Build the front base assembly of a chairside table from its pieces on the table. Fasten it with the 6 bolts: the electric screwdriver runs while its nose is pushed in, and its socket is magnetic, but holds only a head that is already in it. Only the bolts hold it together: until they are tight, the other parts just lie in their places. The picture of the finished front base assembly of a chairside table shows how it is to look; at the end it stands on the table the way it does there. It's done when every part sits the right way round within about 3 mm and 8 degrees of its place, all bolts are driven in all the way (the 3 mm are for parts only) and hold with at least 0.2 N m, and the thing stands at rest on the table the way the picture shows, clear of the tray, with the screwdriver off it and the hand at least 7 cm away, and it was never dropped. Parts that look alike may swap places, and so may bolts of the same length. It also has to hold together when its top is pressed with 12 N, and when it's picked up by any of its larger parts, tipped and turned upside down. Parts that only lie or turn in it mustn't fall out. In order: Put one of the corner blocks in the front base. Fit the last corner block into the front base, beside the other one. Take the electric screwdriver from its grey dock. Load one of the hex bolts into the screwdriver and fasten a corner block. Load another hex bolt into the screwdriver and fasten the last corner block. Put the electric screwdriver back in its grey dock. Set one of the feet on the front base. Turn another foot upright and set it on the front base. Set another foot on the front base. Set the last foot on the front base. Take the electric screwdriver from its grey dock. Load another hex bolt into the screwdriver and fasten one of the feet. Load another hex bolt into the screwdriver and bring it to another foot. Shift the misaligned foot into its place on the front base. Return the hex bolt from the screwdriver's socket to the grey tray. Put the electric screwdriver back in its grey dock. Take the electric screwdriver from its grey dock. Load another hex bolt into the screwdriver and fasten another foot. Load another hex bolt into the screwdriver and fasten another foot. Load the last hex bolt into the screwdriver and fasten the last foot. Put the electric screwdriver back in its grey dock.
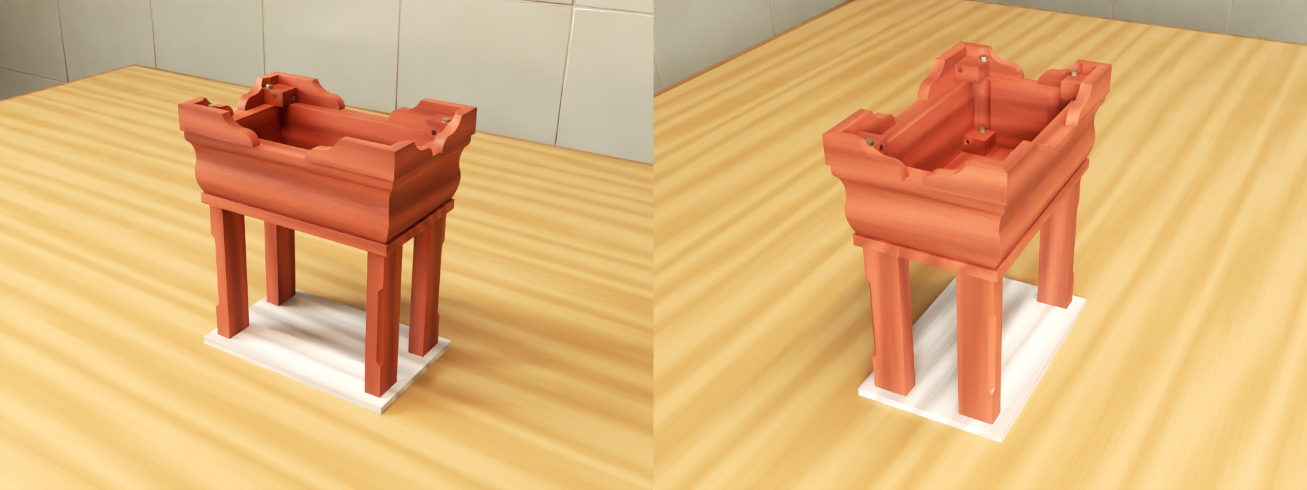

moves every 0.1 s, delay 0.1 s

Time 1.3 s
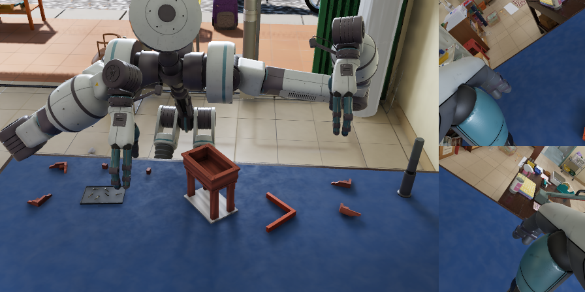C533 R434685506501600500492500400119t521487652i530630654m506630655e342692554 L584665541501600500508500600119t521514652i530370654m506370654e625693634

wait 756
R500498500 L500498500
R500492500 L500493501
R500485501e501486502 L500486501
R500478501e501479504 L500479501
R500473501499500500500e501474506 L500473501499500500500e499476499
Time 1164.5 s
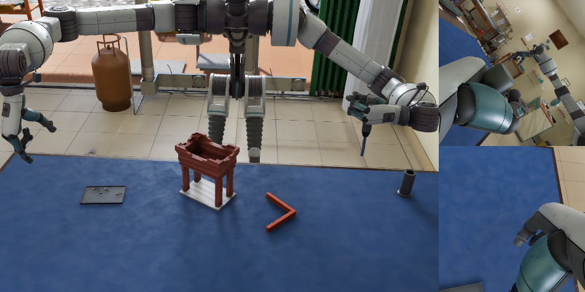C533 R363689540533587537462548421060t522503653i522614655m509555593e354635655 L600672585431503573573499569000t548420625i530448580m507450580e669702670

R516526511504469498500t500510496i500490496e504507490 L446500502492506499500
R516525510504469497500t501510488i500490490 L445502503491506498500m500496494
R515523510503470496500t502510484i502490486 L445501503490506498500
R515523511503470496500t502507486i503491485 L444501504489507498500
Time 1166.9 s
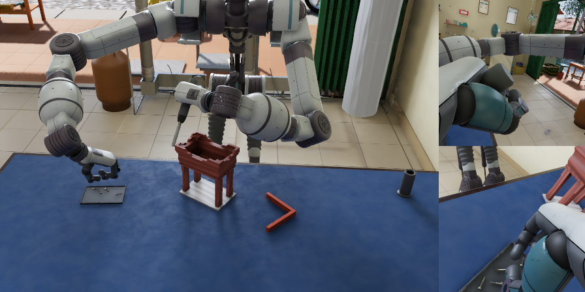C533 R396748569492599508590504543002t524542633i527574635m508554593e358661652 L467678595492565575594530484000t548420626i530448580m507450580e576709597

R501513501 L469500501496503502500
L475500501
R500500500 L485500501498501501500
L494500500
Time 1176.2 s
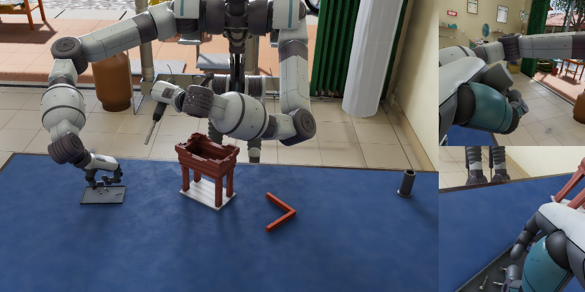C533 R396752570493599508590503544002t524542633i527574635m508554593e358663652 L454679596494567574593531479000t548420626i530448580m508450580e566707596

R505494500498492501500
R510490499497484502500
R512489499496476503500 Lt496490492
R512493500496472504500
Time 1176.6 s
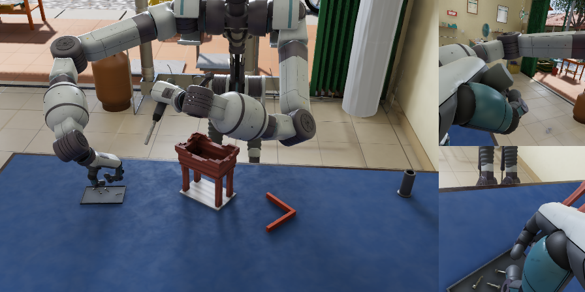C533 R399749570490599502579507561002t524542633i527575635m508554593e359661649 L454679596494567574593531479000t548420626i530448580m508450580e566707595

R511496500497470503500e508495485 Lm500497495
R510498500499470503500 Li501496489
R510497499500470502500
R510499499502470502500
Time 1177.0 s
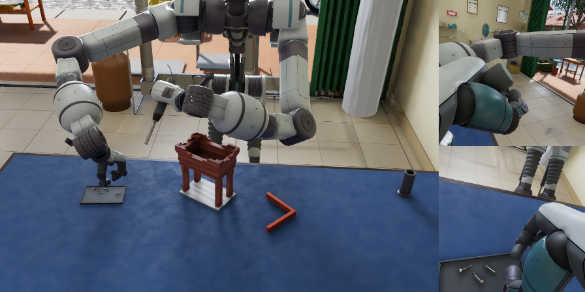C533 R403748569487599493546512588002t524542633i527575635m508554593e362660644 L454679596494567574593531479000t548420626i530448580m508450581e566707596

R510498498503470501500
R511499498505470501500e513497480
R512502498506470501500 Lm499497495
R512505498506473501500
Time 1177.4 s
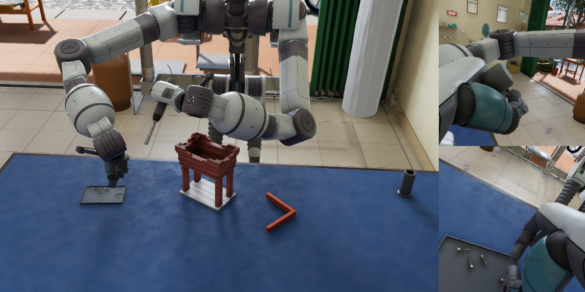C533 R408748568490599493505507600002t524542633i527575635m508554593e367659636 L454679596494567574593531479000t548420626i530448580m508450581e566707596

R508511499504484500500
R504514499502494500500 Li502496488
R500511500
hold
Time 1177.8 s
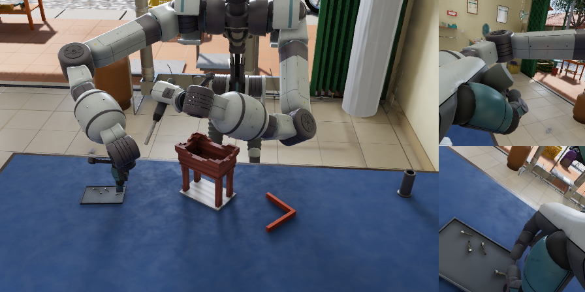C533 R410753568491599496491503599002t524542633i527575635m508554593e370662632 L454679596494567574593531479000t548420626i530448580m507450581e566707596

hold
Lm500497494
hold
Li501495489
hold
Lm500497495
hold
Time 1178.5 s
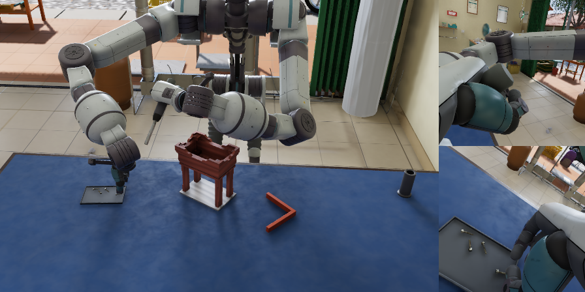C533 R410753568490599496491503600002t524542633i527575635m508554593e370662632 L454679596494567574593531479000t548420626i530448580m508450581e566707596

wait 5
Lm501497495
hold
hold
hold
Lm500497494
hold
hold
hold
Lm499497494
Lt496491493
hold
hold
hold
Li501495488
Lm500497495
R500503499
R499509496
R499513495500499500500
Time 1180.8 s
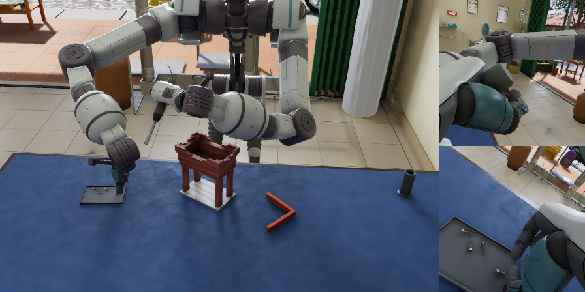C533 R410753568490599496491503600002t524542633i527575635m508554593e371662632 L454679596494567574593531479000t548420625i530448580m507450580e566707596

R499513495
R500510497e504501496
R500507500
R500503500
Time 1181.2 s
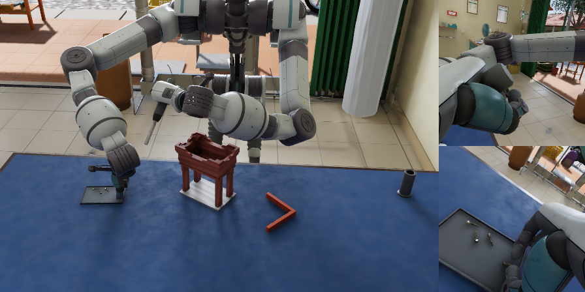C533 R410758566491599496490503599002t524542633i527575635m508554593e373664630 L454679595494567574593531479000t548420625i530448580m507450580e566707596

R500503498
R500502496 Lm501497495
R500501495
R501500496
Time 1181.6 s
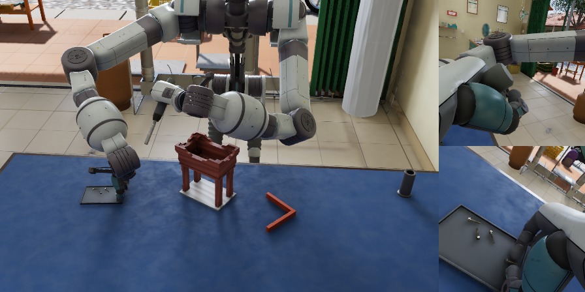C533 R409759565491599496490503599002t524542633i527574635m508554593e373664629 L454679596494567574593531479000t548420625i530448580m508450581e566707596

R501502498
R500503500
R499504500 Lm500497495
R499505500t500502500i500499501
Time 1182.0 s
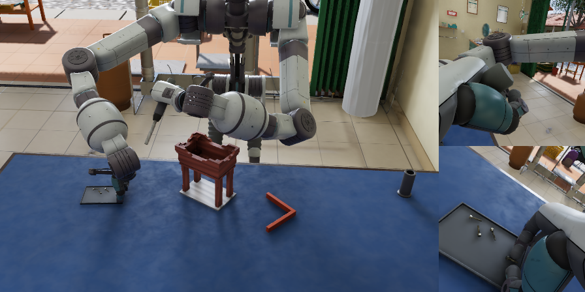C533 R410760564490599496490503599002t524542633i527574635m508554593e374665629 L454679596494567574593531479000t548420625i530448580m508450581e566707596

Ri500499500 Li501495489
Rt500506498i500496499m501500497 Lm499497494
Rt501508496i501493497m501499496
Rt501508497i501493498m500500496
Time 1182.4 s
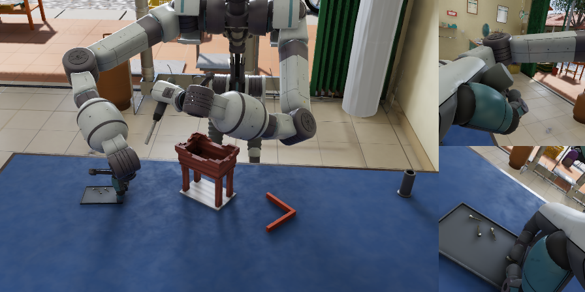C533 R410760564490599496490503599000t524546632i527571633m509554591e374665629 L454679596494567574593531479000t548420625i530448580m507450580e566707596

Rt501506498i501495499m500500496
Rm500500496
R500502500t500502500i500499501m500500496
Rt499499501i499501502m500500496 Lm500497495
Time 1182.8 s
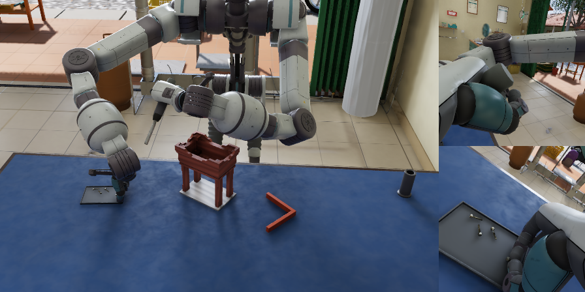C533 R410760564490599496490503599000t525550631i528568632m509554586e374665629 L454679596494567574593531479000t548420625i530448580m507450580e566707596

Rm500501498
Ri500500502m500501501
Rt500500501
Rm500500503
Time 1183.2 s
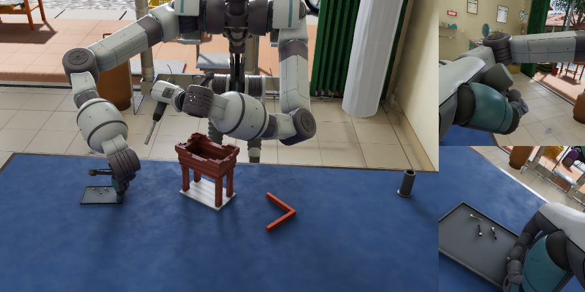C533 R410760564490599496490503599000t525549631i528567633m509555584e374665629 L454679596494567574593531479000t548420625i530448580m507450580e566707596

Rt500501500i500500501
hold
R500501500 Lm501497495
R500499500
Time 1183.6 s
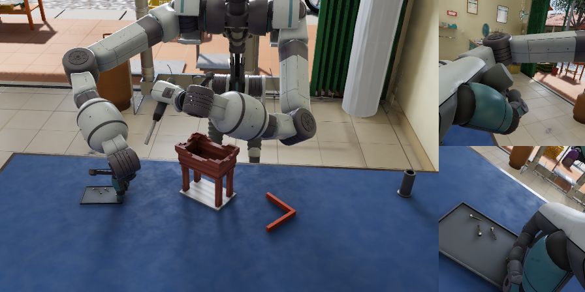C533 R410760564490599496490503599000t525549632i528567633m509554586e374665629 L454679596494567574593531479000t548420625i530448580m507450580e566707596

R500496500t500501500
R500493500i500499500
R500490500t500502500
R500489500t500503499i500498499m500500499
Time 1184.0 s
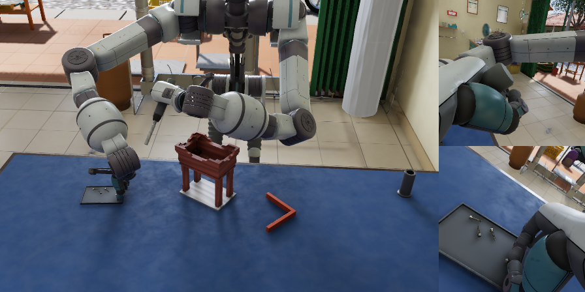C533 R410758564490599496490503599000t525550632i528567634m509554586e373664629 L454679595494567574593531479000t548420625i530448580m508450581e566707596

R500488500i500497499m500500498 Lm500497494
R501488500t500504499i500496499
R500492500t501504498i501496498m500500498
R500497500t501505498i501495498m500500498 Lm499497495
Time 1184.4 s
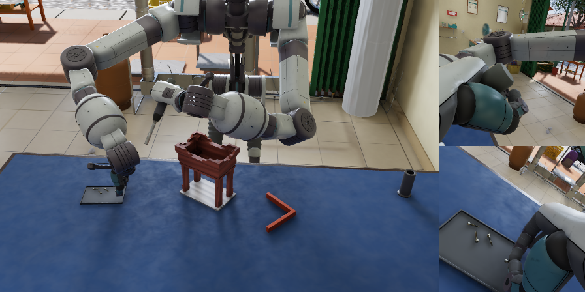C533 R410753564491599495490504599000t524550632i528567635m509555584e372662630 L454679596494567574593531479000t548420625i530448580m508450580e566707596

R500500500t501506497i501494497
Rt501507497m500501498
Rt501508496i501493496m500501498
Rm500501498
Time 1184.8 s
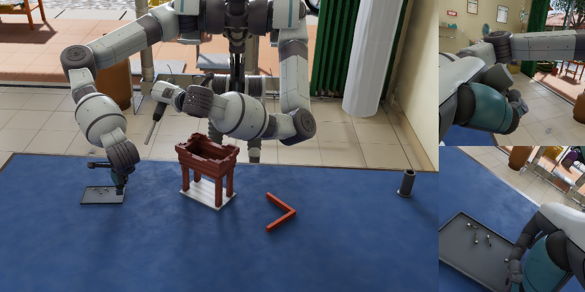C533 R410753564491599496490503599000t524551633i528566635m509555582e373662630 L454679596494567574593531479000t548420625i530448580m507450580e566707596

Rt501509496i501492496m500500498
Rm500500498
hold
Ri502492496 Lm500498494
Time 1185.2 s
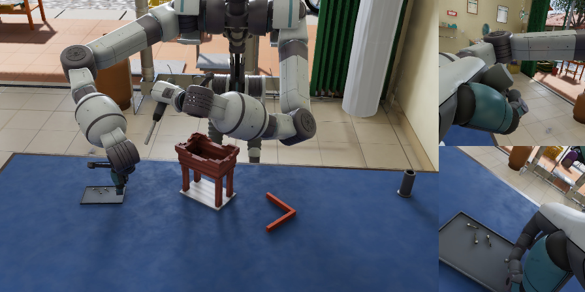C533 R410753564491599496490503599000t524551633i528566635m509556580e373662630 L454679596494567574593531479000t548420625i530448580m507450580e566707596

hold
hold
Rt502509495i501492496m500500499
Lm501497495
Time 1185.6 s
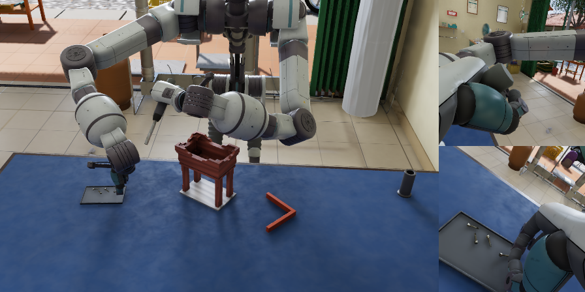C533 R410753564491599496490503599000t524552633i529564634m509556579e373662630 L454679596494567574593531479000t548420625i530448580m507450580e566707596

Rt501508495
Rt501508496i500494497
Rm500500501
Rt502507496i501494497 Lm500497495
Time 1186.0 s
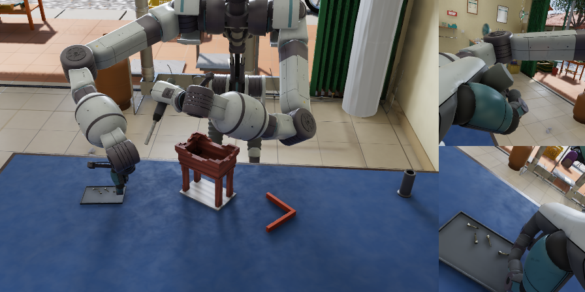C533 R410753564491599496490503599000t524552633i528564635m509556578e373662630 L454679596494567574593531479000t548420625i530448580m508450580e566707596

Rt502507496m500500502
Ri501495497
Rm500500502
Ri501494497
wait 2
Lm499497495
hold
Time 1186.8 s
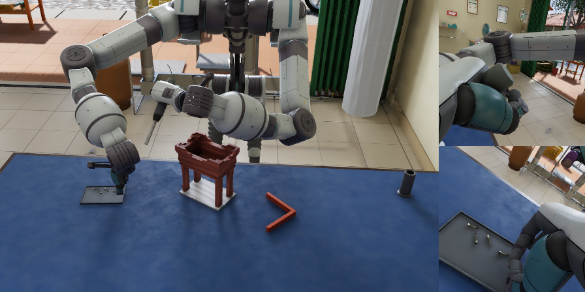C533 R410753564491599496490503599000t524552633i528564635m509556581e373662630 L454679596494567574593531479000t548420626i530448580m508450581e566707596

hold
hold
hold
hold
Lm500497495
Lt496491494
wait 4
Lm501497495
hold
hold
hold
R502494499500502501500
R500500500500500500500 L500500500500500500500m500497494
hold
hold
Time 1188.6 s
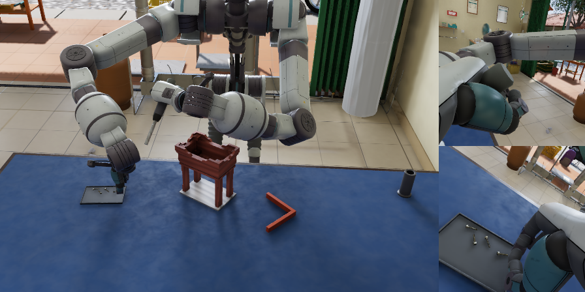C533 R410753564490599496490503599000t524552633i528564635m509556581e373662630 L454679596494567574593531479000t548420626i530448580m508450581e566707596

hold
Lt496491493
Lm499497495
hold
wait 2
